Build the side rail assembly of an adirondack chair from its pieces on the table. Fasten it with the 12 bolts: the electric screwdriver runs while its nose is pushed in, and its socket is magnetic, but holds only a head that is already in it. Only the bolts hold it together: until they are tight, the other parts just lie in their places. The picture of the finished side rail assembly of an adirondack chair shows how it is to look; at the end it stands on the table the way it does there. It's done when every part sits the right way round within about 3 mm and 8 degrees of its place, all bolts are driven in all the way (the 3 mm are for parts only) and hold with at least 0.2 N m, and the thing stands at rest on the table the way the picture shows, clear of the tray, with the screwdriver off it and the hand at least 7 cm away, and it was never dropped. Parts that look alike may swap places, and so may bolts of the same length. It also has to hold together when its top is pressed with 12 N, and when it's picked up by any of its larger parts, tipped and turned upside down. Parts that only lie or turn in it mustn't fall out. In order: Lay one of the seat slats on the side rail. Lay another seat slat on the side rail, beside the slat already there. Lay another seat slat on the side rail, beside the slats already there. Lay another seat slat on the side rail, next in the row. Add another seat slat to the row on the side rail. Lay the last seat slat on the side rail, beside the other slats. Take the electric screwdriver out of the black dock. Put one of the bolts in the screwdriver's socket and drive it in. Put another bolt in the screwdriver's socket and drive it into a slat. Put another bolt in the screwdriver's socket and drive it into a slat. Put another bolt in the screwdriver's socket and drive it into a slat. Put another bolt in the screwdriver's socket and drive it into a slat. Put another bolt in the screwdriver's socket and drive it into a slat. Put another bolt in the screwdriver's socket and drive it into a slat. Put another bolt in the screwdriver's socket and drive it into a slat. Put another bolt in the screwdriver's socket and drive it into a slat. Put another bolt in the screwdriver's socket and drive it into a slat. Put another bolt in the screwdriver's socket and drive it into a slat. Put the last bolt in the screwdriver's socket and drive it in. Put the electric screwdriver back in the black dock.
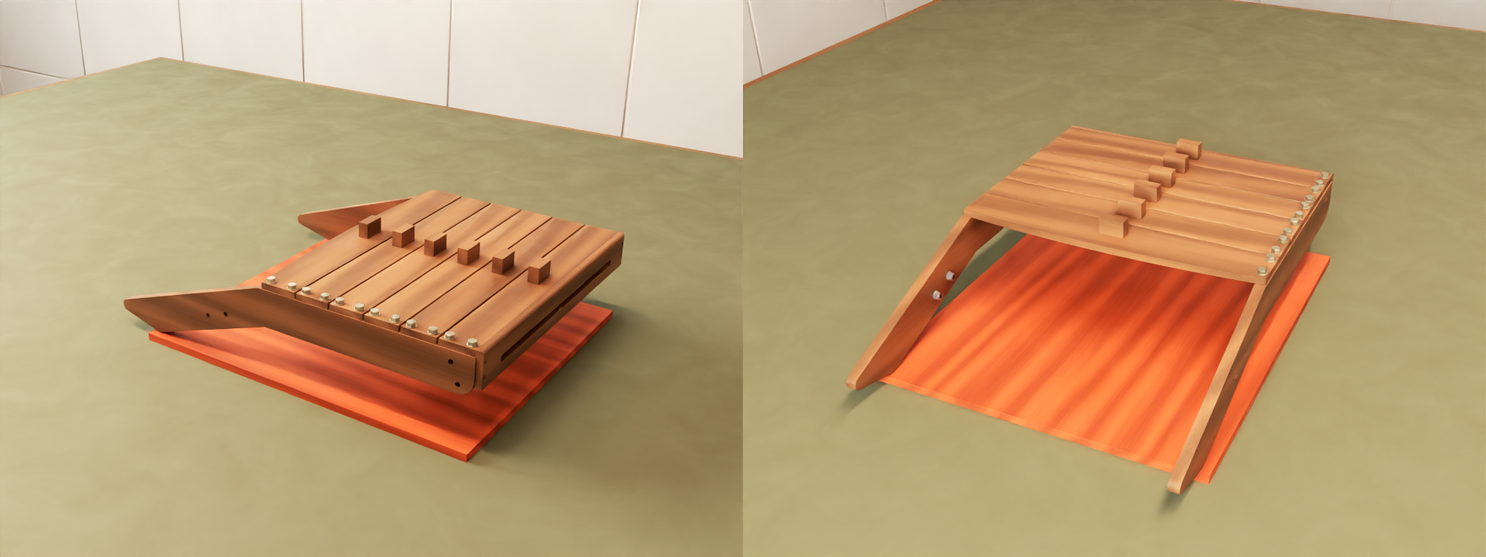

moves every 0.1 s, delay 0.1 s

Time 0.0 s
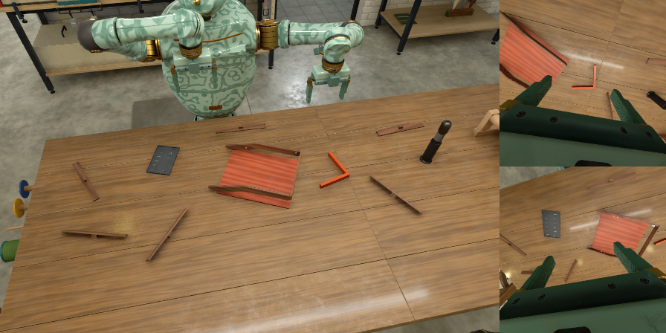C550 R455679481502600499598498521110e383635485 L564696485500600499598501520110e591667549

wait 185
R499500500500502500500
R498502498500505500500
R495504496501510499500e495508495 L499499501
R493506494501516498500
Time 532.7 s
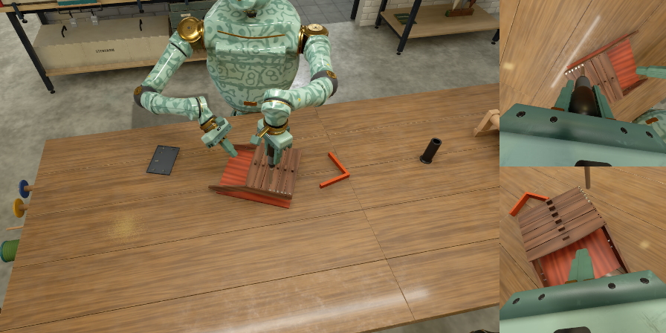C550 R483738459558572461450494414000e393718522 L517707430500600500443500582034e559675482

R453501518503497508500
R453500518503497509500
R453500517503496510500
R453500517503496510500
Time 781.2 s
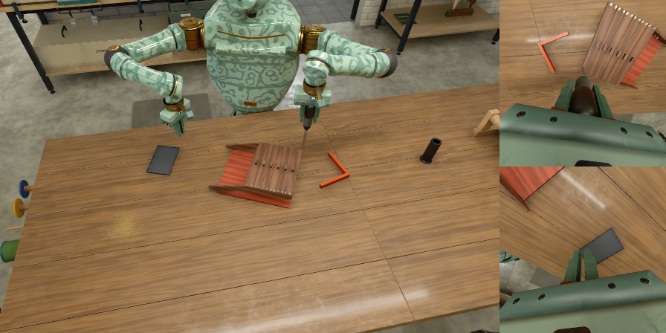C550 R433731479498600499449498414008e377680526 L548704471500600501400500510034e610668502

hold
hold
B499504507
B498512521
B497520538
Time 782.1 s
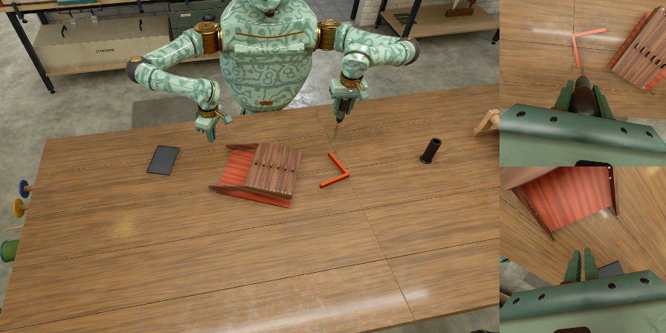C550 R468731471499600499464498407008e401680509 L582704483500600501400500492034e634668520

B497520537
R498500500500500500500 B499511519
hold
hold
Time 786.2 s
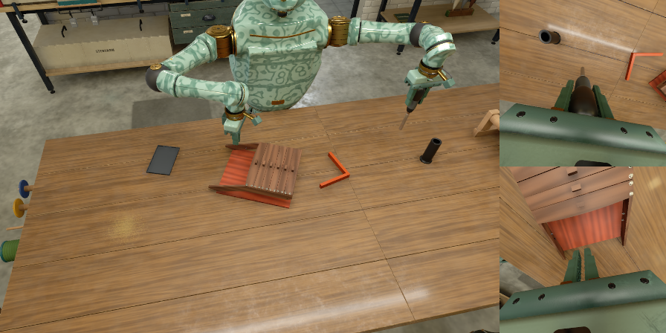C550 R486731468498600499473498404008e420681498 L644701491499600501402500478034e660671554

L548501501499498500500
L548501500
L544501500500499499500
L538501501
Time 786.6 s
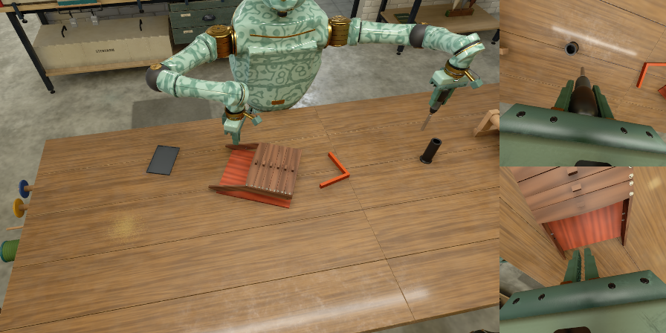C550 R486731468498600499473498404008e420681498 L666702491499600500403499476034e661673556

L527500501500499499500
L516500500
L507499500
L502498500499500499500
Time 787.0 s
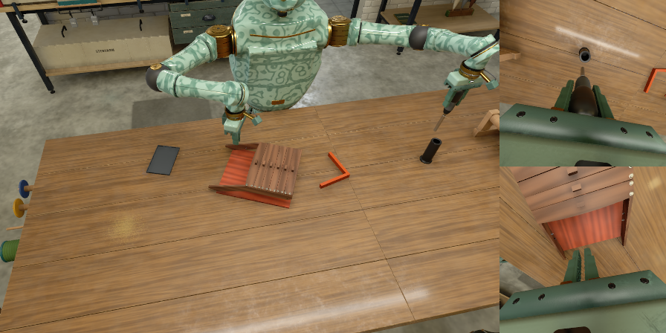C550 R486731468498600499473498404008e420681498 L676702491499600501403499475034e661674554

hold
hold
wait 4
L499500499
L501504492
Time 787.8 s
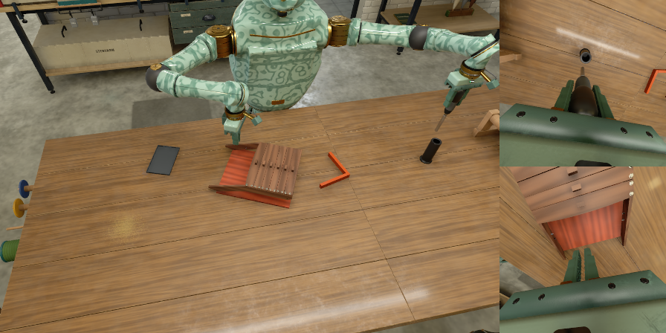C550 R486731468498600499473498404008e420681498 L677702490500600500403500475034e661674554

L502510486
L501517485
L501521488
L500523494
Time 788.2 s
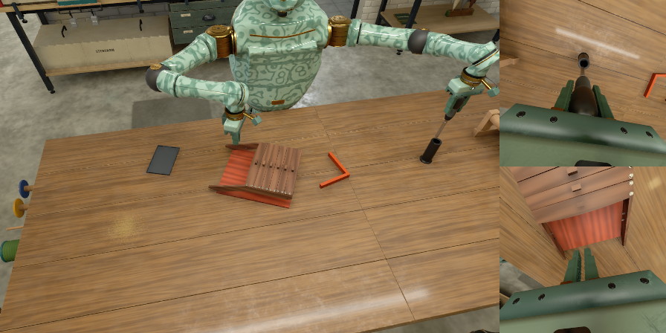C550 R486731468498600499473498404008e420681498 L677707485500600500403500475034e659676549

L499524499
L499525501
L499524501
L500522501e501506505
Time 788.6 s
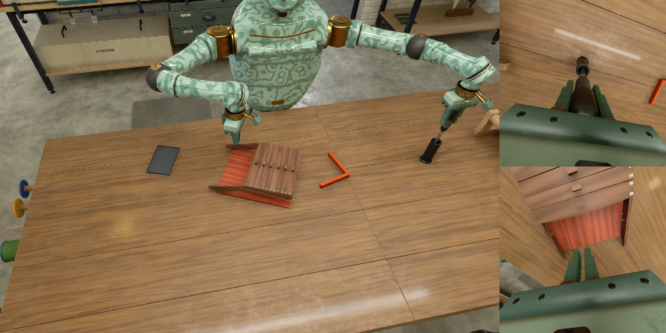C550 R486731468498600499473498404008e420681498 L677719484500600500403500475034e659682550

L500519501
L500515501
L500514501
L500512501
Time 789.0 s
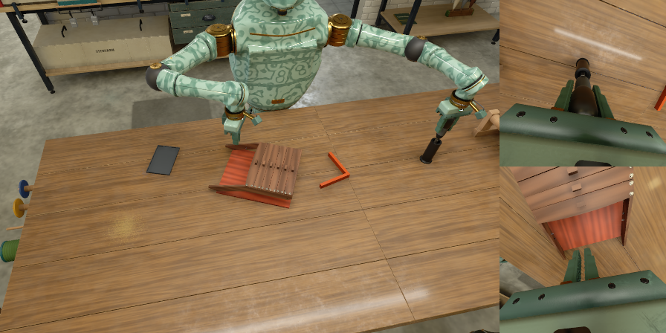C550 R486731468498600499473498404008e420680498 L677727484500600500403500475034e660685551

L499510501
L499505501
hold
hold
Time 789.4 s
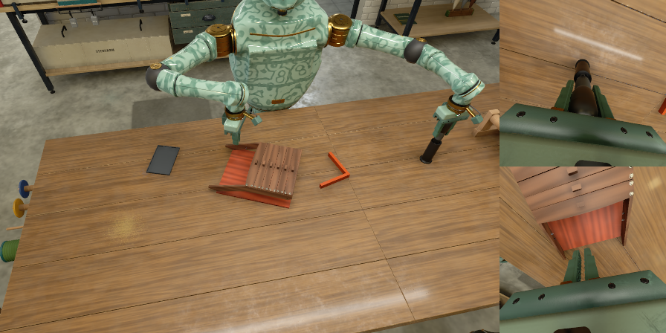C550 R486731468498600499473498404008e420680498 L677733484500600500403500475034e660687552

hold
hold
L500500500
L500502499
L500503499
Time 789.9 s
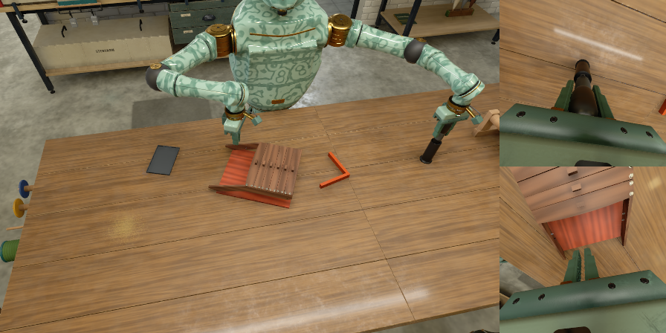C550 R486731468498600499473498404008e420680498 L677733484500600500403500475034e660687552

L500502500
L500502500
L500503499
L500499500
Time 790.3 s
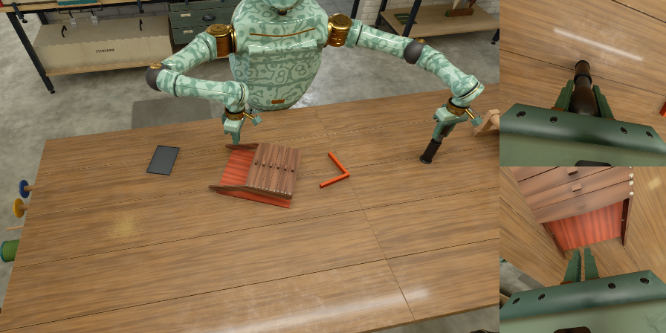C550 R486731468498600499473498404008e420680498 L677734483500600500403500475034e660687552

hold
hold
hold
hold
hold
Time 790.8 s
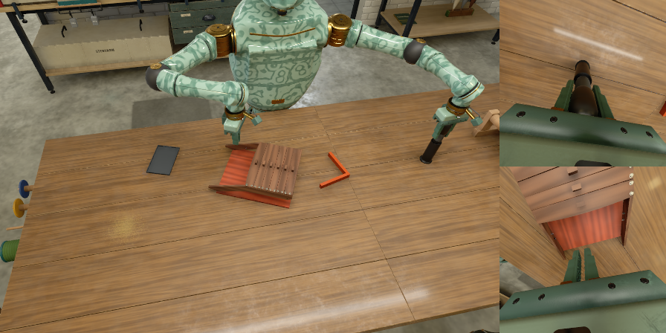C550 R486731468498600499473498404008e420680498 L677734483500600500403500475034e660687551

L500499500500500500526
hold
hold
hold
hold
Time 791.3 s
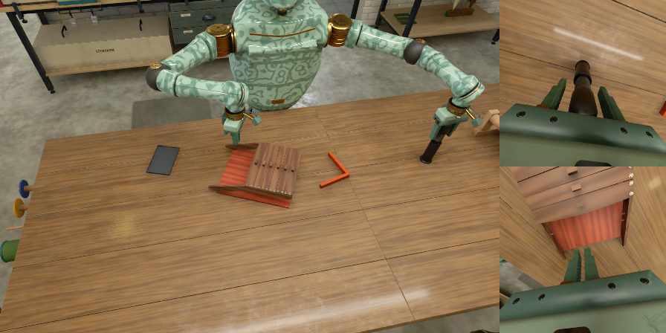C550 R486731468498600499473498404008e420680498 L677734483500600500403500475060e659687551

L499492501
L499482500
L499471500
L499464500
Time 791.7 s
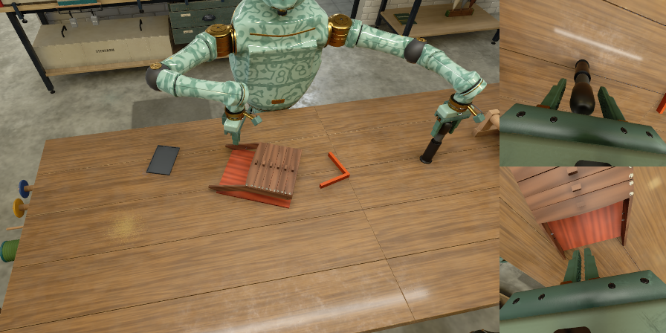C550 R486731468498600499473498404008e420680498 L677729483500600500403500475060e660686551

L500462500
L500463500
L500470501
L500478501
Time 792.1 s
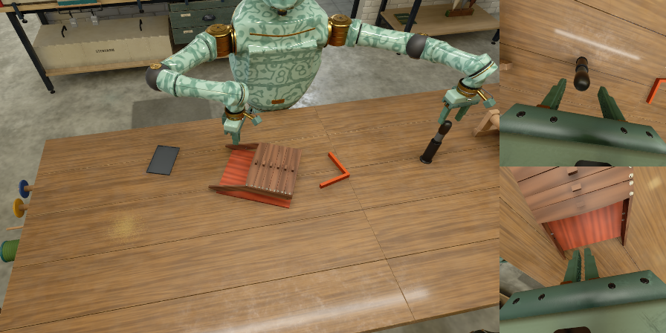C550 R486731468498600499473498404008e420680498 L677713483500600500403500475060e659679548

L500488500
hold
L500499501
hold
hold
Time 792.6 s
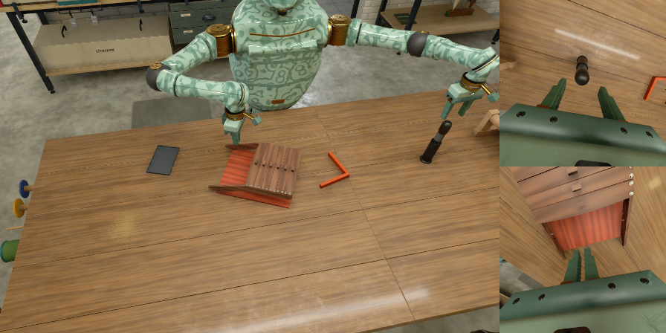C550 R486731468498600499473498404008e420680498 L677709483500600500403500475060e658676547

hold
R498497501
R494491501
R487487502
R474491505
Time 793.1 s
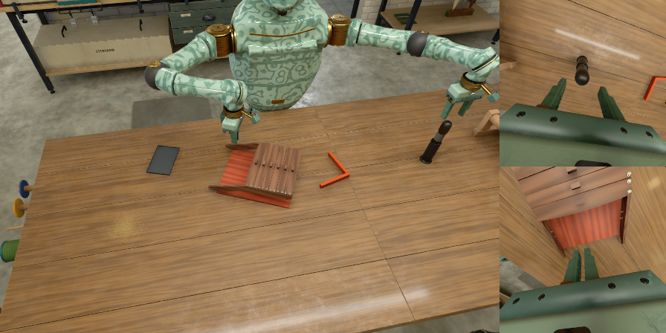C550 R484728468498600499473498404008e419679499 L677709483500600500403500475060e658676547

R463496507
R458500506
R458502505
R458504506
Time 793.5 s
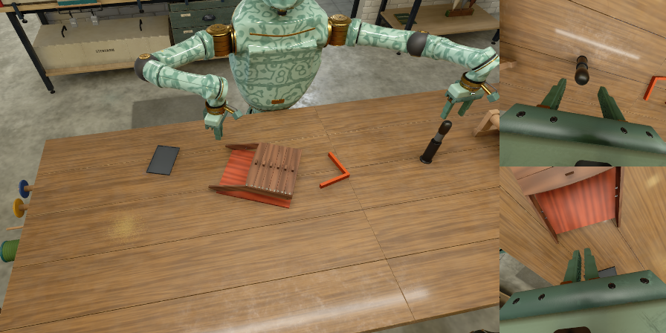C550 R468727471499600498473498404008e408678509 L677709483500600500403500475060e658676547

R458505507
R458504507
R458503507
R458504506
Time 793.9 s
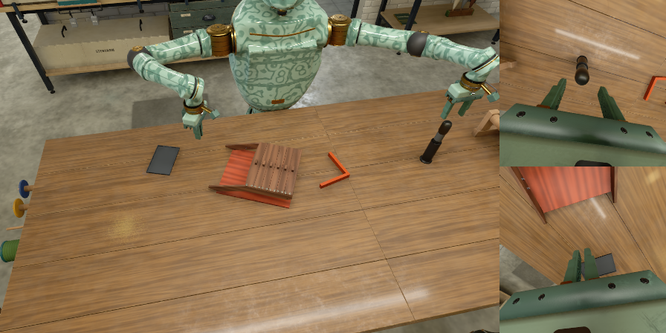C550 R449729474499600499473498404008e399679524 L677709483500600500403500475060e658676547

R460505506
R466504505
R473502504
R482500503
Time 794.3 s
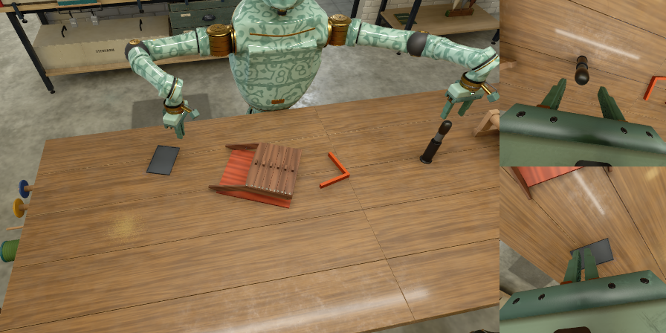C550 R433731476499600499473498404008e393680536 L677709483500600500403500475060e658676547

R490500503
R495500502
hold
R500499500
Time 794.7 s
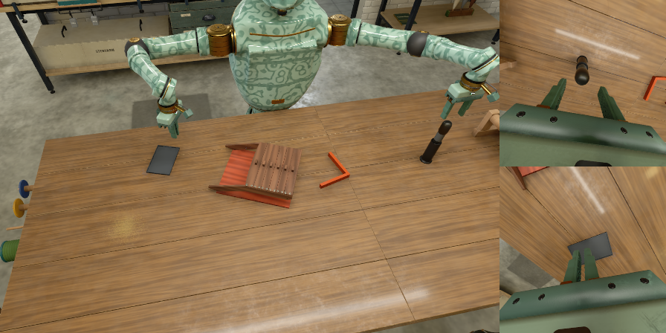C550 R428731477498600499473498404008e392681540 L677709483500600500403500475060e658676547

hold
hold
hold
hold
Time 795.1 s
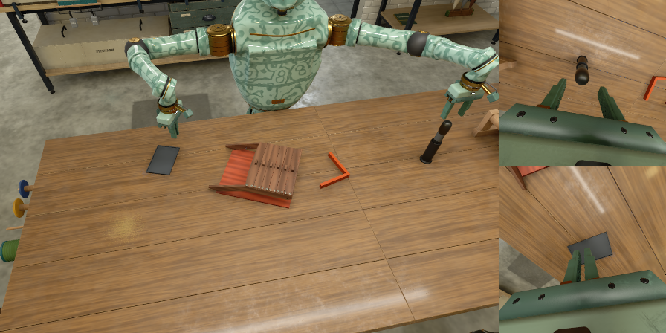C550 R428731477498600499473498404008e392681540 L677709483500600500403500475060e658676547

hold
hold
hold
hold
